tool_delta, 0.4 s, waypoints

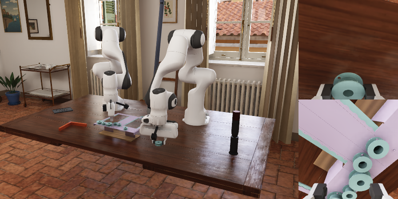R -240 555 1600, 0 100 0, 12 0 -99, 57. L 43 605 1335, 0 100 0, -96 0 28, 40. Camera 669, 0 27 96, 100 1 0

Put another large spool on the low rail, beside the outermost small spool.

R527467500500500434500 L456583466500500468495
